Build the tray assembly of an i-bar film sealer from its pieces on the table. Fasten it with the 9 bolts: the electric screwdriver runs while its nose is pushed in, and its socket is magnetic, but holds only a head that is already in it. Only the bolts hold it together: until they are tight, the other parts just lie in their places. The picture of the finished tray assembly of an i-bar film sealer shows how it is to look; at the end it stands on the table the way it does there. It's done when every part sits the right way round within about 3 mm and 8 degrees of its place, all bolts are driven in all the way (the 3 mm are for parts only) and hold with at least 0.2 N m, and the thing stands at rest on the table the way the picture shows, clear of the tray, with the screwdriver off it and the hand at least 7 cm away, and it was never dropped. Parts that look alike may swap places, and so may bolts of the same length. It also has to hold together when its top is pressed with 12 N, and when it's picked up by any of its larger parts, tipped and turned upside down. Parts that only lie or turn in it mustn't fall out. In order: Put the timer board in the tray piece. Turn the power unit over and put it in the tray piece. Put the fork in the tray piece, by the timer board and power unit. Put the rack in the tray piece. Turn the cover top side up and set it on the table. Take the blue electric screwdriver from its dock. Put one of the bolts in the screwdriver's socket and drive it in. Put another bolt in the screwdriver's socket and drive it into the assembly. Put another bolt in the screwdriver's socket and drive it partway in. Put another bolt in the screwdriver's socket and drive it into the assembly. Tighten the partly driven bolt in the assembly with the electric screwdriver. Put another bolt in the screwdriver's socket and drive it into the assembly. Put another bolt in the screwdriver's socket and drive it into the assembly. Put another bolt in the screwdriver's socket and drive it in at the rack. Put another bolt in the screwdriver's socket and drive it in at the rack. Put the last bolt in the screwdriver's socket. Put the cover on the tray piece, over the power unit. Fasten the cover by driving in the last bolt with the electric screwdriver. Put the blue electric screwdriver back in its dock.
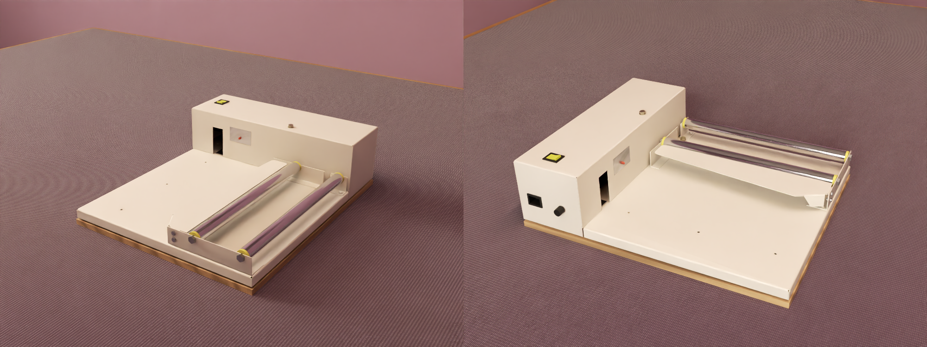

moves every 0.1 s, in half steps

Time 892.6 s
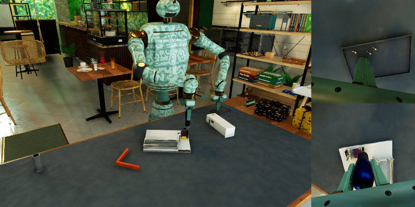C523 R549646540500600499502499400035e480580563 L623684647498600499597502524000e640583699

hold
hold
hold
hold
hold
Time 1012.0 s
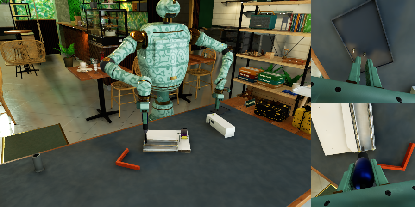C523 R486644526500600499502499400035e430574569 L623680648497600502504502400011e645574695

L500506500500498500500
L498508501
L497510499
L497510499498498501500
L500510500
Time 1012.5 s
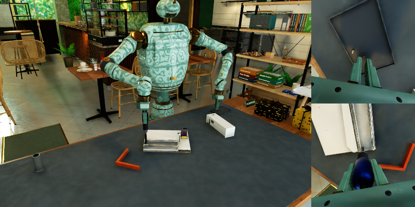C523 R486644526500600499502499400035e430574569 L623683648497600502505502400009e644576695

L503510501500498500500
L500510500
L498508501
L501508502
hold
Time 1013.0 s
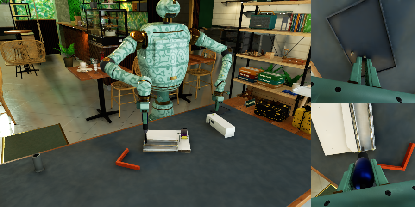C523 R486644526500600499502499400035e430574569 L623685648497600502506502400009e644577694

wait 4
L498500501
hold
hold
L500502500
L498502501500500500497
L498502501
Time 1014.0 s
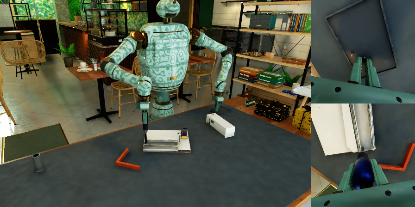C523 R486644526500600499502499400035e430574569 L623686648497600502506502400009e644577693

L500502500500500500497
hold
hold
hold
hold
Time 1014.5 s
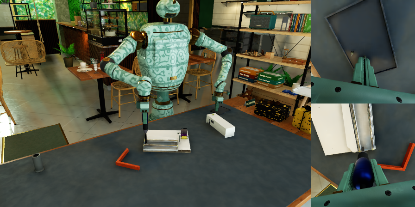C523 R486644526500600499502499400035e430574569 L623686648497600502506502400002e644578693

L500502500500502500509
hold
hold
L500500500
L500496500
L500488500
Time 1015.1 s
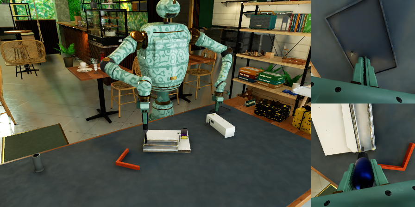C523 R486644526500600499502499400035e430574569 L623686648497600502505502400002e644577693

L500478500
L501472502
L501474502
L501480502
hold
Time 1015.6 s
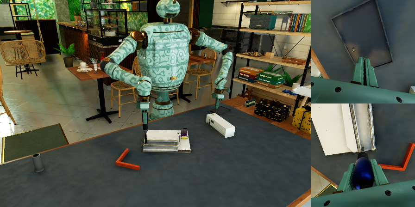C523 R486644526500600499502499400035e430574569 L623680648497600502505502400002e645574696

hold
hold
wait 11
R500494500 L497498499501496502500
R503486501 L493496495499488503500
R504474503500498500500 L488496488498474505500
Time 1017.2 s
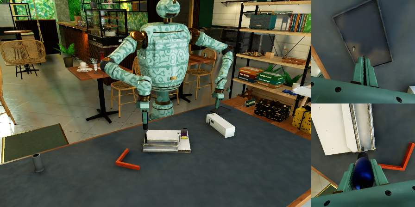C523 R487643526500600499502499400035e429573569 L622679648496600502509502400002e645574696

R506456508501494497500 L478494482496460511500
R514436515503492496500 L470492474496444515500
R523418525503488496500 L463488469498430519500
R530408530504484494500 L459488466500424524500
R533402533505480493500 L456488463501422526500
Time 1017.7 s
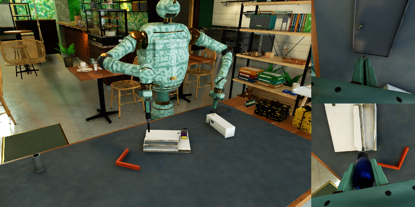C523 R491625530503600500511500401035e427567568 L614677641482598494559506419002e644576695

R538408537505478491500 L456486463504420527500e497508490
R545422543503478492500 L456486463509422529500
R555442554505476491500 L455486462511422532500
R566464564504474489500 L456486463514422533500
R571482570503472488500 L458486463516424532500
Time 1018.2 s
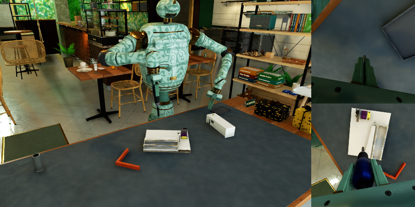C523 R504608543510599505532501405035e430563565 L601674631465592483593532480002e643579693

R574490576503472488500 L460486462518426533500
R575494577503472488500 L458488463520428537500
R576498576503474488500 L457486461523428540500
R577498578503476488500 L458484463526430541500
R576496576502480490500 L457484465529432542500
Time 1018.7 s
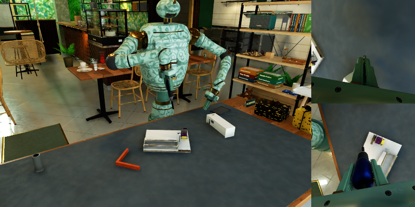C523 R524607563519598510554498416035e441568561 L589670621450582472567557548002e641583690

R576496576500482491500 L456484463530434543500
R573496574500484491500 L458484463532436544500
R570500573500484491500 L459484464535438545500e490512478
R569508569501488493500 L459484466535442545500
R567520566500492496500 L459484466538444546500
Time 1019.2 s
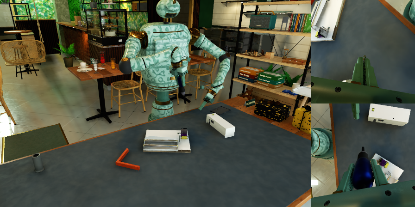C523 R543608583524596513566494425035e461573559 L577666610438569463502549587002e638587685

R562530561501496497500e570538513 L459484464541446549500
R554536552501498497500 L463484464539452548500
R540540538 L468486471535458541500
R527536525 L474490477527468534500
R513526514 L481494484517480523500
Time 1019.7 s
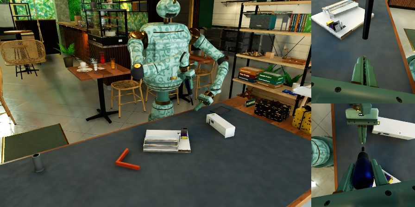C523 R556617595525596514567493426035e475582563 L568662601430557456452509588002e634592680

R504516505 L489496492511488513500
hold
hold
L499500503500500500500
hold
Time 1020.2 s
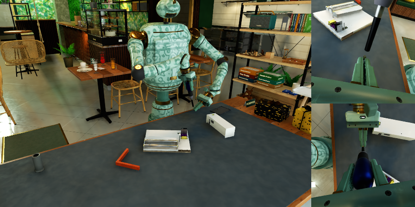C523 R557620595526596514567493426035e475583564 L567661600429555455447501585002e633593680

L500498500
L500498500
hold
hold
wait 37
L500498500500500500492
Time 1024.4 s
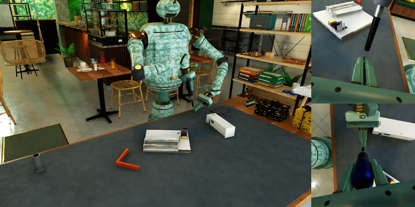C523 R557620595525596514567493426035e475583564 L567661600429555455447501585002e633593680

L497496499
L497492499
L497488499
L496486500
L496486500
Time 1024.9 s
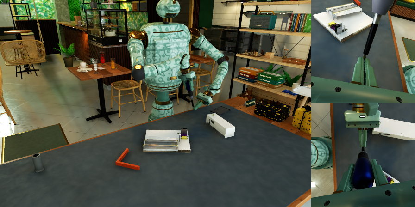C523 R557620595525596514567493426035e475583564 L566659600429555455447501585002e634592679

L497488499
L497490499
L497492499
L497492499
hold
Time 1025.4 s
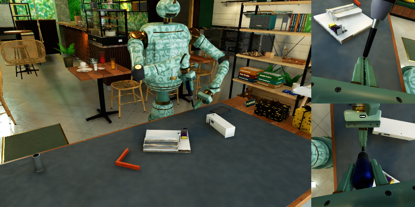C523 R557619595525596514567493426035e475583564 L566657599429555455447501585002e635590679

hold
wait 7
L498500501
hold
L499498498
L502498499
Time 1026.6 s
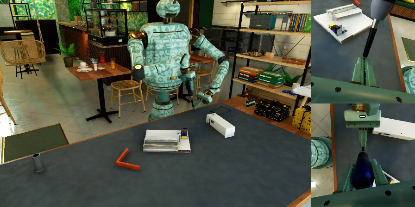C523 R557619595525596514567493426035e475583563 L566657599429555455447501585002e635590678

L503496501
R499500503503508501500
R499500503506522504500 L500496504
R499502503510534506500 L498498505
R498502501510536506500 L495500503
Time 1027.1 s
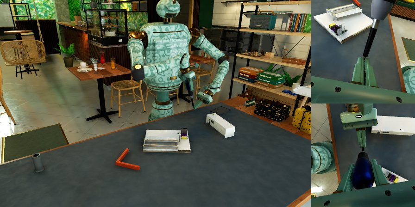C523 R557619595526596514556497417035e475583563 L566657600429555455447501585002e635590679

R498500501510538506500
R499500503510542506500 L496498495
R501500502512546507500e503502501
R502500504514550507500 L502498495
R500500504515554508500 L504496498
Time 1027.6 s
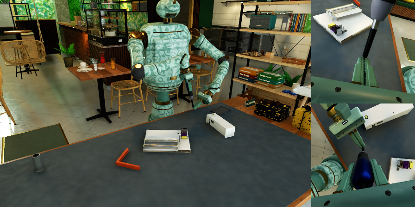C523 R558619595525596513518509402035e475582563 L566658599429555456448501585002e635591678

R498498505518558509500 L503496501
R500498504519560511500 L500496504
R500498504519562511500 L500498504
R499498503518562509500 L499500503
R499498503518562509500e500498500 L498500501
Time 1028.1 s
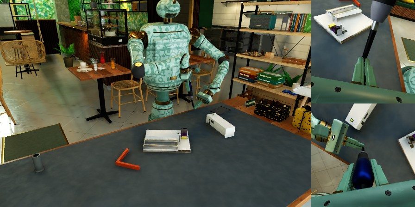C523 R558619594525596513461523411035e475579561 L566657599429555455447501585001e635590679

R501496502516558510500 L496500500
R501496502515556508500
L500500500
R501498502501494497500 L502498499
R499498503496480495500
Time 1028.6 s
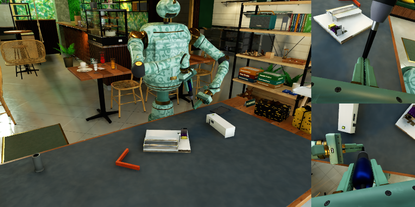C523 R558620594524596514434527430035e476578561 L566657599429555455447501585002e635590679

hold
R499498503
hold
hold
hold
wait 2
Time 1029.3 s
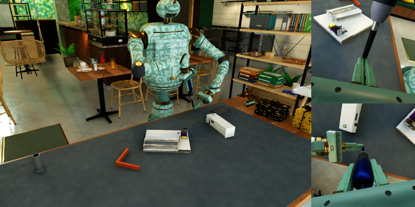C523 R558619594525596513438526426035e476578561 L566657599429555455447501585001e635590679

hold
hold
L500500500500500500514
L500500500500500500511
hold
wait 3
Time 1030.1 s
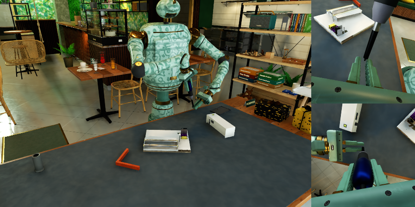C523 R558620594525596514438527426035e476579561 L566657599429555455447501585012e635590679

hold
hold
hold
hold
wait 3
R497494499
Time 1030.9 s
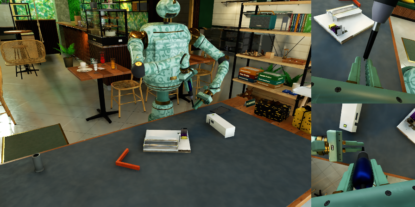C523 R558619594525596514438527426035e476579561 L566657599429555455447501585012e635590679

R497490499
R493486495500498500500 L503500505494504496500
R487480491 L507502510487510491500
R475480481498494501500 L513504518474518483500
R459486466495490503500 L519506526460530477500
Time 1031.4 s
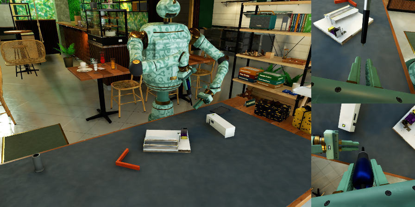C523 R554616591523596514440525424035e473576560 L568658602429555455457518589012e635591682

R446500453493486503500 L527510534450540469500
R438514439491482504500e434502501 L534512539444546462500
R437522428491478504500 L537512540442548457500
R441524419489476505500 L538512542443552454500
R446524415490476507500 L538514542444554452500e507488534
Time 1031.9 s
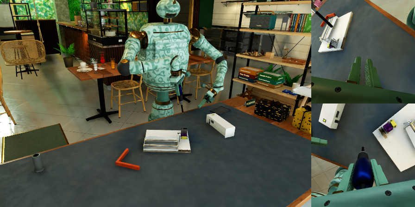C523 R538621573517598510455516412035e457575560 L577662613431558457513568572012e635593694

R451524417490476507500 L536514543446554453500
R457522414490476507500 L536514543449556453500
R463520409490476507500 L538516542451558453500
R473520406492476506500 L539516539453560452500
R486524405492476506500 L539514539453562454500
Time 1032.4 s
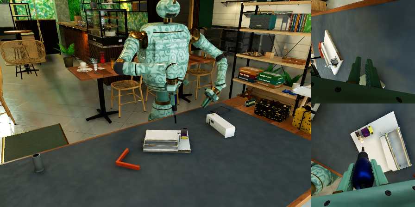C523 R528627549509599506475508403035e451574561 L588666624437569463569571514012e637589703

R495526402490474507500 L540514538456564455500
R502526402490474507500 L540516538461564452500
R507524404492476506500 L539514539464566453500
R509522407492478506500 L537514540469566455500
R511520421494482505500 L537514540472568456500
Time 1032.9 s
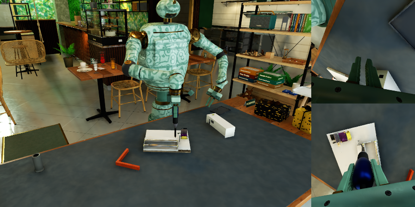C523 R529635524501600501497501400035e463576560 L600671634450582473579531447012e638585709

R513520438494488505500 L536514543475568457500
R511518459495492503500 L536514543477570458500
R507512483 L537514540481572460500
R505506496498498501500 L539512539485574460500
L540512541489574463500
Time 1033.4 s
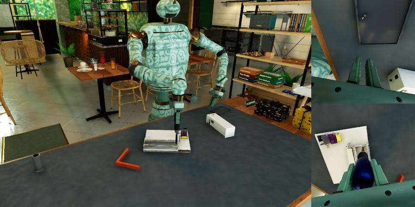C523 R531639517499600499503499400035e472577560 L610674645469594484531495405012e640581712

L537512540493574463500
L538510537499572465500
L536510534502568468500
L535512532505566469500
L529514528507556472500
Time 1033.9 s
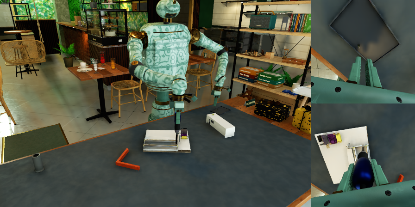C523 R531639517499600499503499400035e472577560 L621677653492600498466495406012e640579712

L522514523508544479500
L516514515505528487500
L508512507504514494500
L502508504
hold
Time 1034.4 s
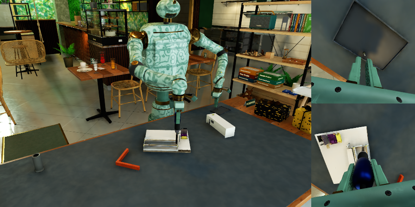C523 R531639517499600499503499400035e472577560 L623680656501600502449502414012e640581711

hold
L498500501
hold
hold
hold
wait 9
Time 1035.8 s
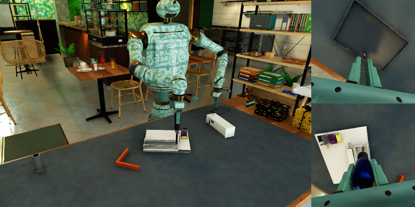C523 R531639517499600499503499400035e472577560 L623681656501600502449502414012e640581711

hold
hold
hold
hold
hold
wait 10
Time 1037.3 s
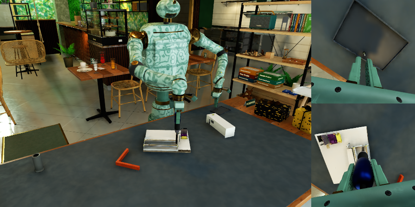C523 R531639517499600499503499400035e472577560 L623681656501600502449502414012e640581711

hold
hold
hold
hold
hold
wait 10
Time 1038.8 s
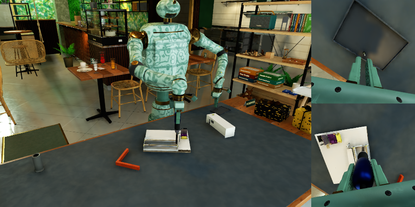C523 R531639517499600499503499400035e472577560 L623681656501600502449502414012e640581711

hold
hold
hold
hold
hold
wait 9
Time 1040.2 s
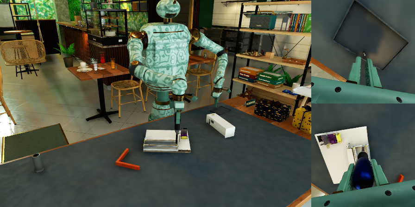C523 R531639517499600499503499400035e472577560 L623681656501600502449502414012e640581711

R500498500 L502500499500502500504
R501502497 L505504497
R501504497 L507506497499502498497
R500504500 L508504494
R498504501 L509504496500504500500
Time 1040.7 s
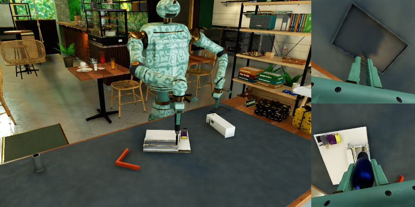C523 R531641517499600499503499400035e473577560 L625682655501600502448502415013e640582710

R498506501 L509504496
R500506500 L507506497500502500500
R502504499 L507506497500502500500
R500502500 L507506497500504500500
R501500502 L507506497
